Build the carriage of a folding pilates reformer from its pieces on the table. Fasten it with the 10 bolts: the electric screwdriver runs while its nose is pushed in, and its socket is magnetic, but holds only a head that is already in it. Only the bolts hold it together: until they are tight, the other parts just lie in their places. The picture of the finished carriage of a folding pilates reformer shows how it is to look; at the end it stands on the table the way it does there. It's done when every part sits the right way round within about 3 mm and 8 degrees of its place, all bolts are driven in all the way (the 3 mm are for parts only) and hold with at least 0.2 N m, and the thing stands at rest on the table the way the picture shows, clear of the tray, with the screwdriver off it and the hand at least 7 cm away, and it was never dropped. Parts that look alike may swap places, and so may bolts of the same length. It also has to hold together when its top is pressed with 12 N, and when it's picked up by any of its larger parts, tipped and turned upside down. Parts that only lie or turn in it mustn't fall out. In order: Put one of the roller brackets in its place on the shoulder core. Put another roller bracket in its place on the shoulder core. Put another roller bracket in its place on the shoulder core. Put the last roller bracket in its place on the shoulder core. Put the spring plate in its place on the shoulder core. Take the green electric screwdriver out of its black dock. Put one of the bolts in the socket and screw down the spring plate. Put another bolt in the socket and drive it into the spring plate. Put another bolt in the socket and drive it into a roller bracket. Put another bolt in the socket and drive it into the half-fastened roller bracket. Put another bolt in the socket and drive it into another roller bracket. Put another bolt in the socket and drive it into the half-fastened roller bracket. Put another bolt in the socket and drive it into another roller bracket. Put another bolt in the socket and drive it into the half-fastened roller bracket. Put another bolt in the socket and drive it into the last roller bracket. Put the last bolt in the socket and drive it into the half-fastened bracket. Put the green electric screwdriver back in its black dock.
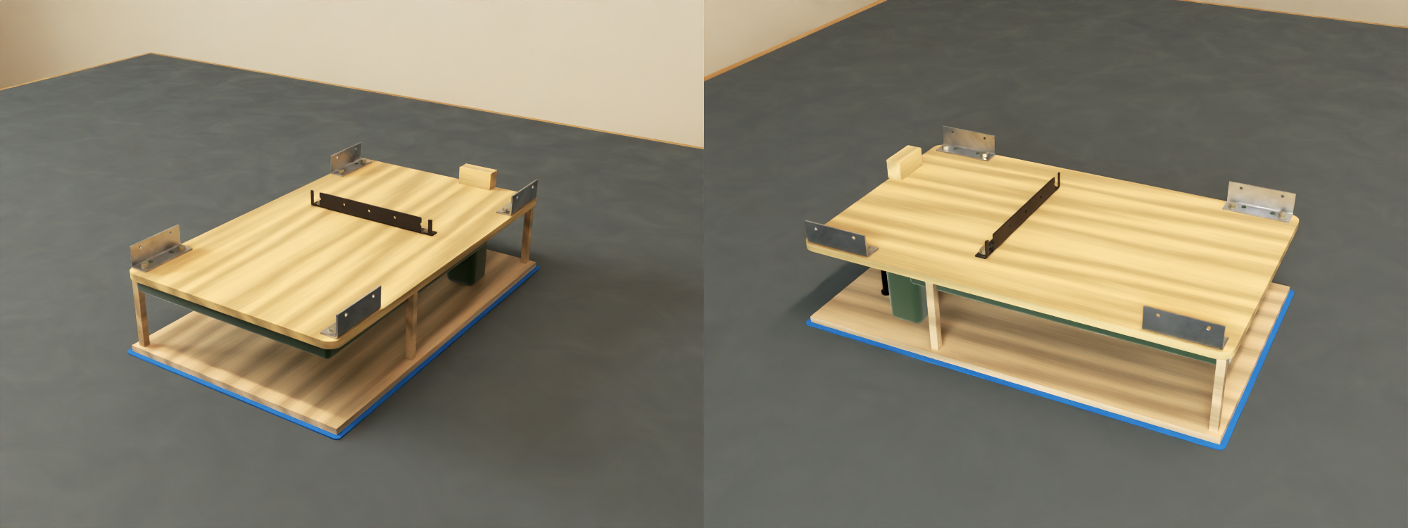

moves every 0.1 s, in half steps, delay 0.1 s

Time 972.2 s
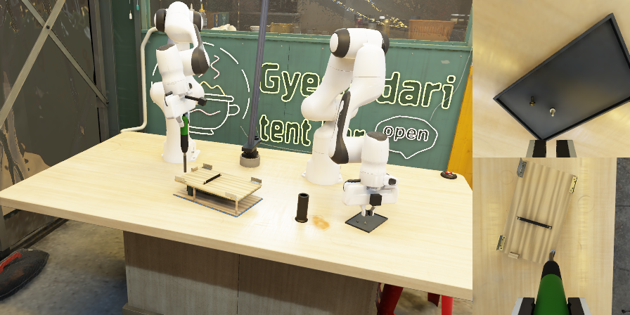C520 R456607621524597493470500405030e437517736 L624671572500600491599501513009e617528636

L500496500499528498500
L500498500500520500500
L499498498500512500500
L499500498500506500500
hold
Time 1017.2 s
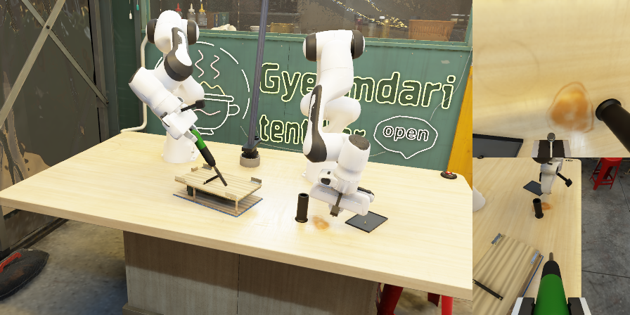C520 R473606575573567490486501401030e436526692 L590667561487598517410481539002e592531633

R523506458495498485500 L438480463491532512500
R520506474496500489500 L437482467491532512500
R516504486497500492500 L438484476490534512500
R511504494 L437482484490534512500
R506502500 L438482493490532512500
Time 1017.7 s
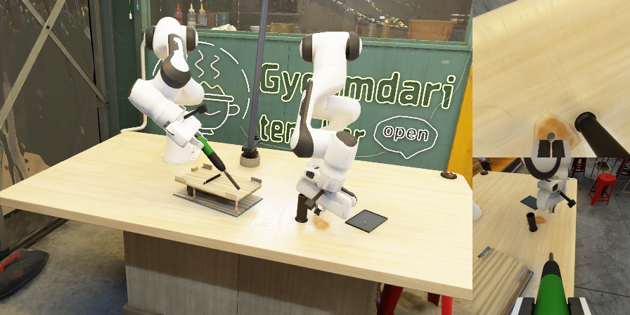C520 R479608567580559489487499401030e436532683 L573662552481597514429476566002e589532632

L434480500490532512500
L433482509489532510500
L429482515487532511500
L428482518487534511500
L428480518487534511500
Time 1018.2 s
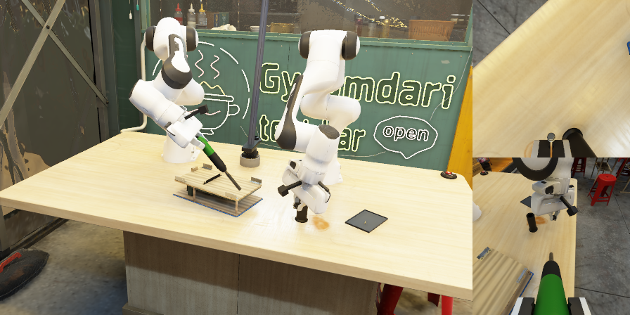C520 R479608567580559489487499401030e436533682 L555657554475596511455479587002e588531635

L429482515489534510500
L429484515487532511500
L429482515486532509500
L427480516486532509500
L429482515486532509500
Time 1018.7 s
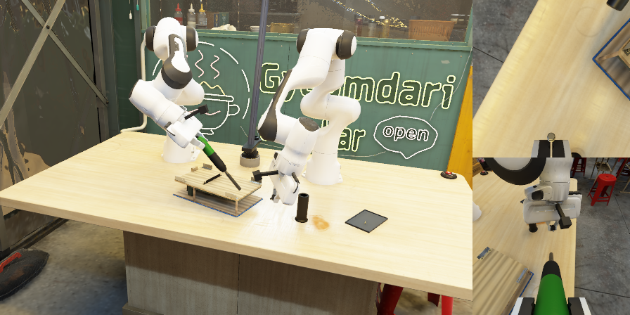C520 R479608567580559489487499401030e436533682 L536652558469595508486487598002e586530638

L433488516486530509500
L437496514488524509500
L446502511492520507500
L456506507493514505500
L468510505495508504500
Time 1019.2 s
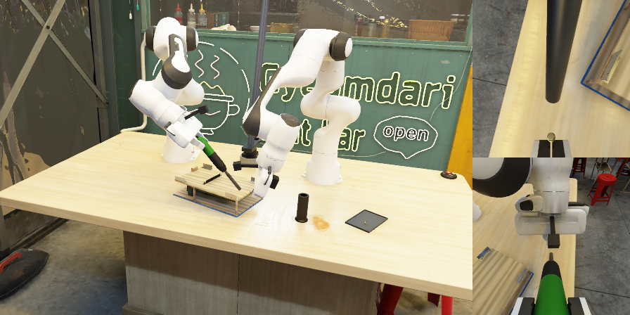C520 R479608567580559489487499401030e436533682 L520650561465593506510498599002e583530638

L476512504498504501500
L485508501
L492506501500502500500
hold
hold
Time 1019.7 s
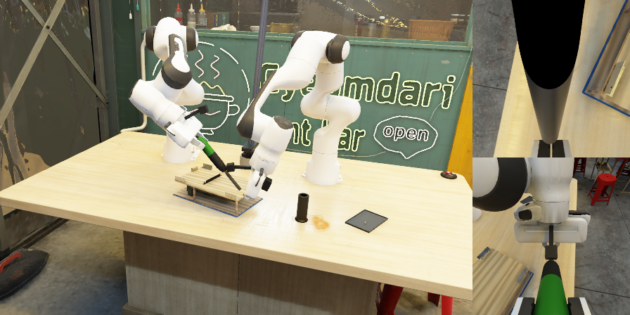C520 R479608567580559489487499401030e436533682 L515652562464593505513499599002e581532636

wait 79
R500500500
R502504499499498498500
R504508501497496499500
R506512500494492500500
R508516499491492499500
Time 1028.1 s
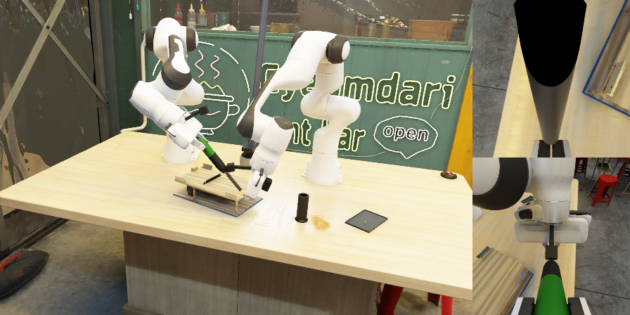C520 R480609567580559490489499401030e436533682 L515652562464593506513499599002e581532636

R508516499494494500500
R506510500497496499500 L500498500
hold
R500502500
R500502500
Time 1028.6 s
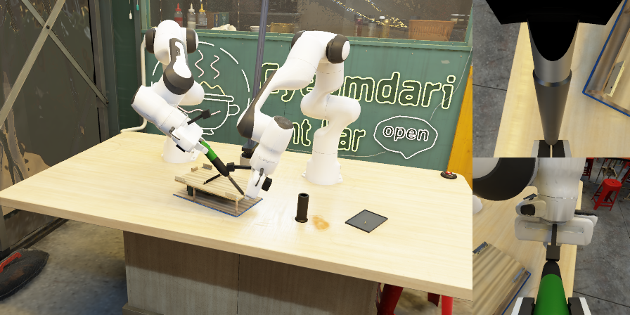C520 R482612567580559492494494400030e436534680 L515652562464593505513499599002e581532636

R502502499
R504500499494494500500
R503498501490490502500
hold
R499500503502502499500
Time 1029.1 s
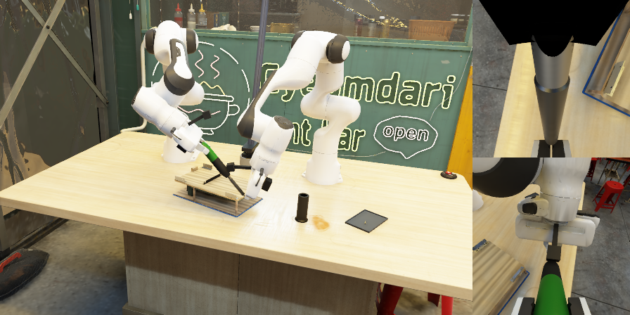C520 R482613567580559493497491400030e437535679 L515652562464593505513499599002e581532636

R498502501509510497500
R497502499514516497500
R499500496512512498500
R503498497504506501500
R504498499496498501500
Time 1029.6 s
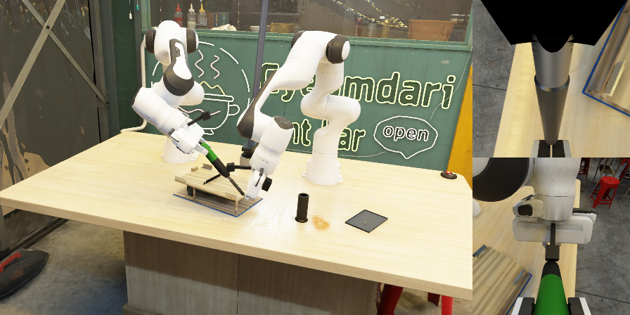C520 R482613567581558491490497400030e437534680 L515652562464593506513499599002e581532636

R503498501490490502500
R501498502488486502500
R501500502487486500500
R500500500494494500500
R500500500502502499500
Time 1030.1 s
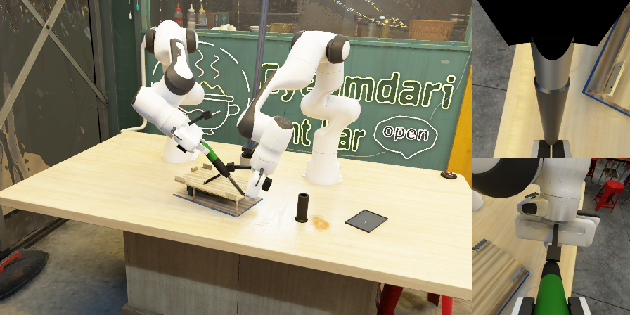C520 R482613567580559493498490400030e436535679 L515652562464593505513499599002e581532636

R500500500510512498500
R502500499512516498500
R502500499510514498500
R502500499506508500500
hold
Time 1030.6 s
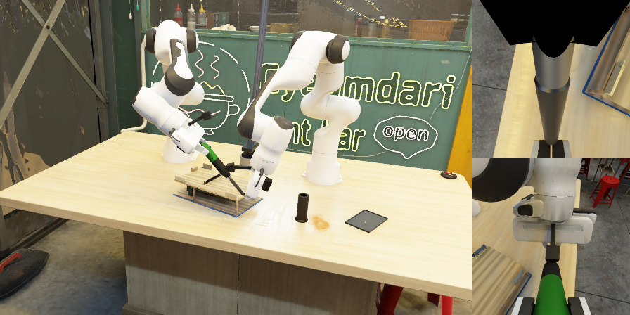C520 R482613567580559490490497401030e437534680 L515652562464593506513499599002e581532636

hold
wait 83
L500500500500500500515
L500500500500500500508
hold
hold
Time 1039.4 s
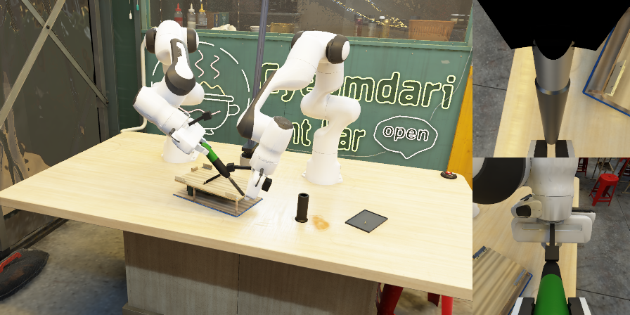C520 R482613567580559490489499401030e437534680 L515653562464593505513499599007e580532636

hold
hold
R499496498501500497500
hold
R498498501 L502500499
R496498501 L504498499
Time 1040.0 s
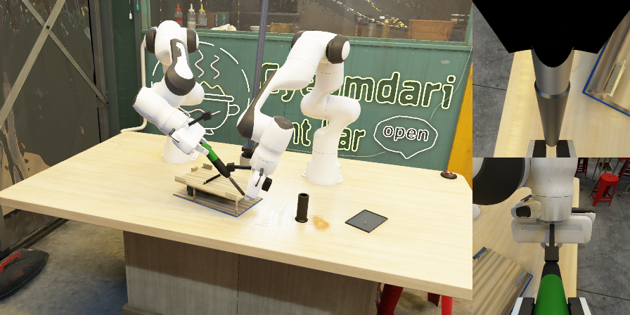C520 R483613566580559490489499401030e437534680 L515652562464593506513499599009e581532636

R494494506 L510496498
R492492513499500503500 L519494500
R492486526500500506500 L530492502
R493482541502500510500 L541488502499498498500
R494478555502500512500 L556488501500498494500
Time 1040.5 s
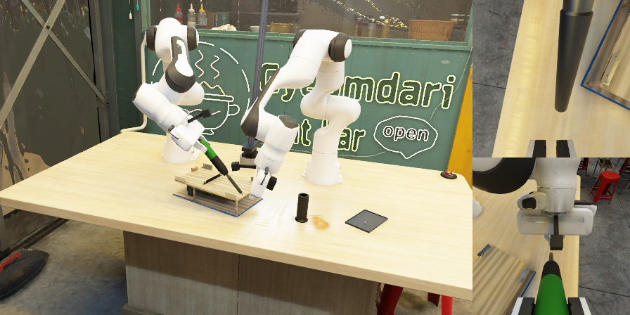C520 R481612571578561490488499401030e437532683 L520651562464593505513499599009e582531637

R496476572504500516500 L568490501499500492500
R496474584502500518500 L580494503498500490500
R499470592503500520500 L591496505500498487500
R500470596504498522500 L599498509500496487500
R502472595504498522500 L601496510499496485500
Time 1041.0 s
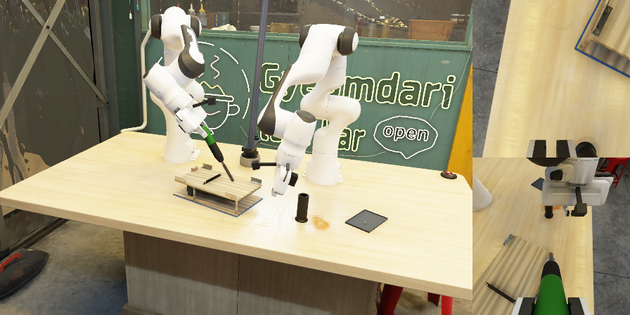C520 R480606589569572490487499401030e438522702 L538649563471596504512499599009e589526643

R500476594504498522500 L601496510499498485500
R500482596504498522500 L601498508499498485500
R500490596504500522500 L599504509499498485500
R503498597504500524500 L597508510499498485500
R504506599504498524500 L598516507499498485500
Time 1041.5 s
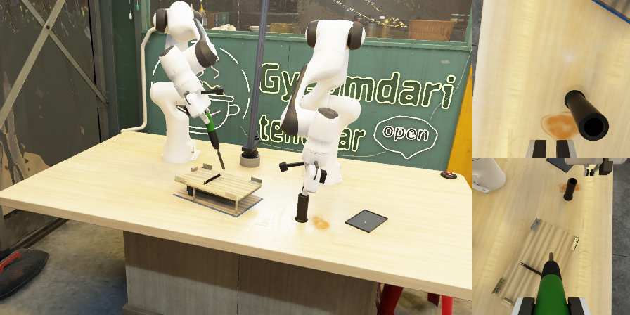C520 R480601616551586493488499401030e438517728 L567649566484599502509499600009e596522649

R502508599504498522500 L596522506499496485500
R499512596506500521500 L593528505499496485500
R498516594506500521500 L596536506499498485500
R499518585503498520500 L596540508499498485500
R499518575502498516500 L596540512499496485500
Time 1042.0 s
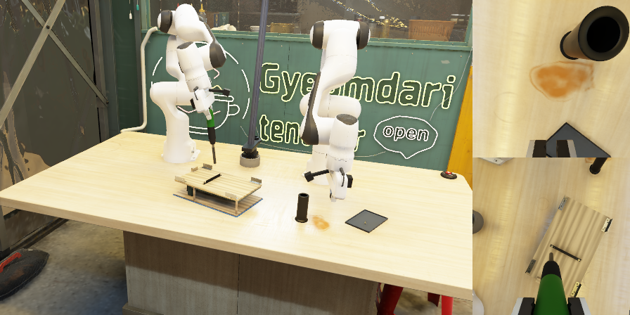C520 R480604639535594495488500401030e438520753 L590655568496600501507499600009e601522648

R500516559502500512500 L590536514498496488503
R499512543503500508500 L583536517498498488503e502510476
R499508528502500506500 L569536515498498490503
R500506513 L556536514498498490495
R499504504 L544534510499498492493
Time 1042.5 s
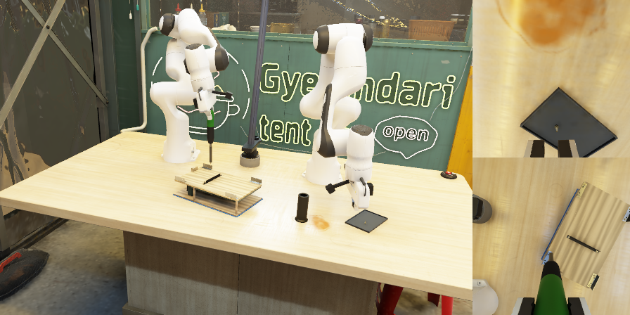C520 R480608654525597496488499401030e437525766 L614666572507600500504500600011e602525641

L530530506
R500498500 L518522502
L507516502499500498500
L503510501
hold
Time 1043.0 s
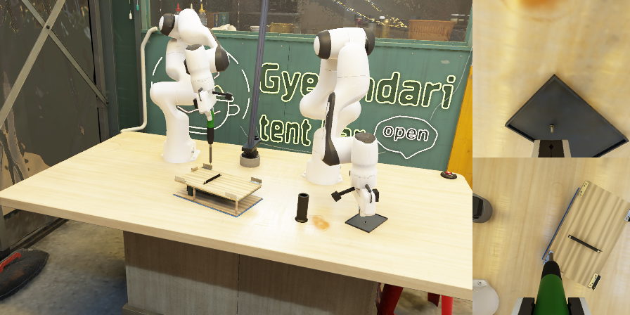C520 R480609654525597497488500401030e437525766 L620672573510599500504500600001e602528635

R500498500501500502500 L500502500
hold
hold
hold
hold
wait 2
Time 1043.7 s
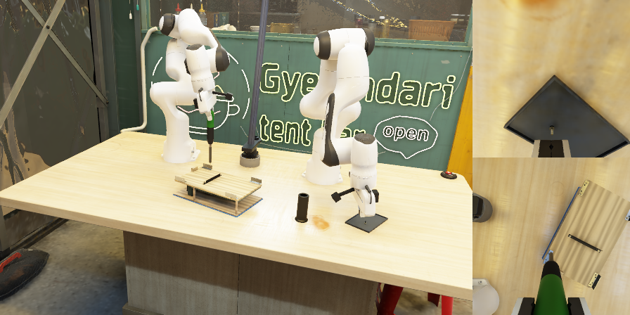C520 R480608654524597497488500401030e437525766 L620673573510599500504500600001e602529634

hold
hold
hold
hold
hold
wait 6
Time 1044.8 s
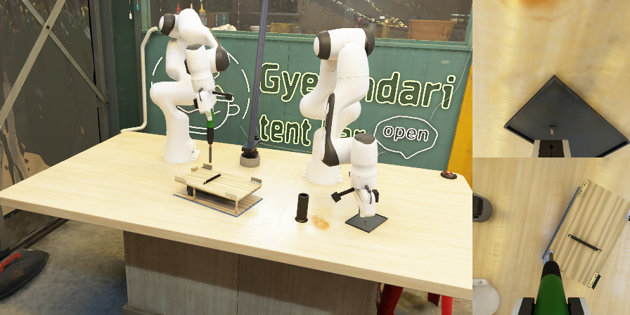C520 R480608654524597497488500401030e437525766 L620673573510599500504500600001e602529634

hold
hold
hold
hold
hold
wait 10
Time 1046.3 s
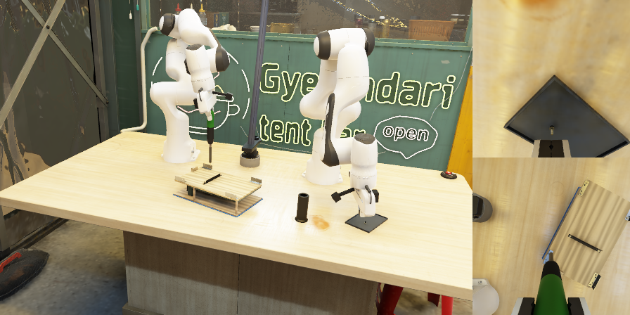C520 R480608654524597497488500401030e437525766 L620673573510599500504500600001e602529634

hold
hold
hold
hold
hold
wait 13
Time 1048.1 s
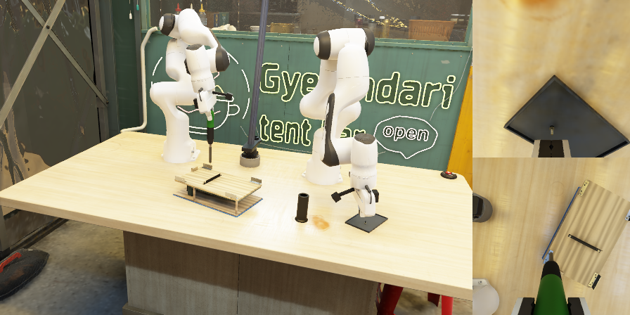C520 R480608654524597497488500401030e437525766 L620673573510599500504500600001e602529634

hold
hold
hold
hold
hold
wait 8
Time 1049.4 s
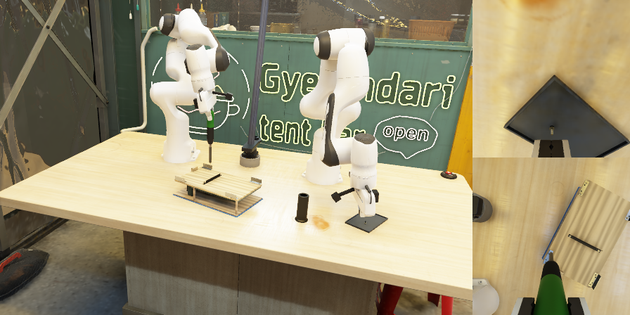C520 R480608654524597497488500401030e437525766 L620673573510599500504500600001e602529634

hold
hold
hold
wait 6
L500504500
L500512500
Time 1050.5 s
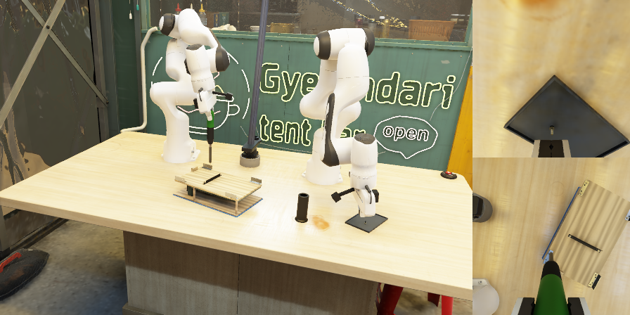C520 R480608654524597497488500401030e437525766 L620673573510599500504500600001e602529634

L501520502
L501526502
L503526501
L503520501
L504512499
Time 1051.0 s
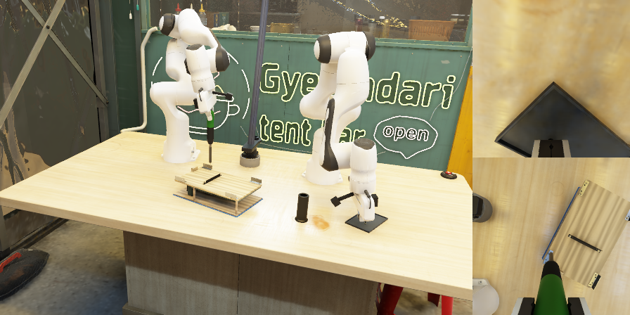C520 R480608654524597497488500401030e437525766 L620678574510599500504500600001e602532629

L506504500
L506500500
L506500500
L508500499
L508500499
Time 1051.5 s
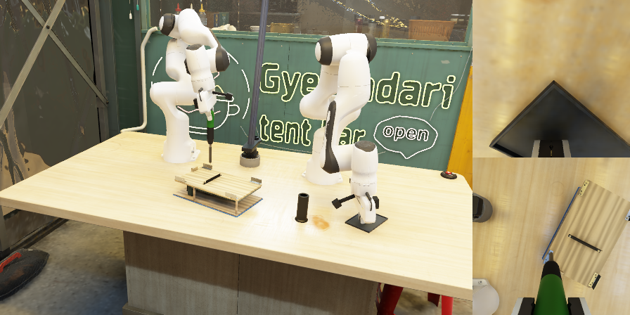C520 R480608654524597497488500401030e437525766 L622679574510599500504500600001e603533628

L506498500
L506498500
L508494499
L511486500502500499508
L515474499
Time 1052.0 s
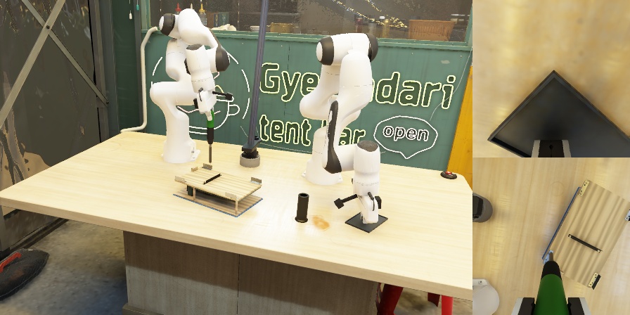C520 R480608654524597497488500401030e437525766 L624679573510599500504500600001e604533628

L521464499500500500509
L521466499
L516474498
L508484499
hold
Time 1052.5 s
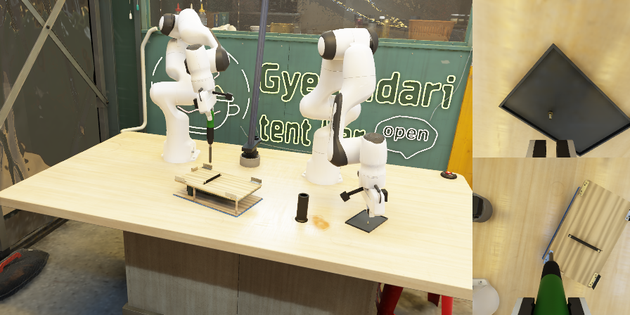C520 R480608654524597497488500401030e437525766 L628671573510599500504499600009e606528635

hold
hold
hold
hold
hold
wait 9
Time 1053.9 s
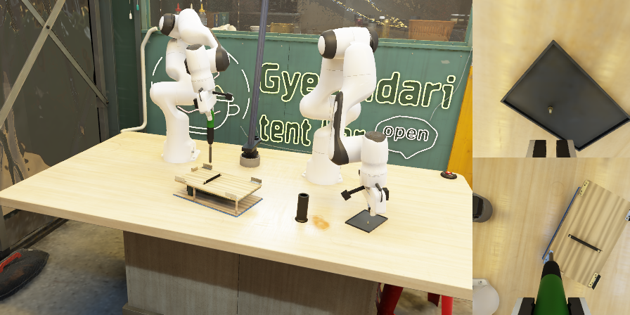C520 R480608654524597497488500401030e437525766 L629670573510599500504499600009e606528635

hold
hold
hold
hold
hold
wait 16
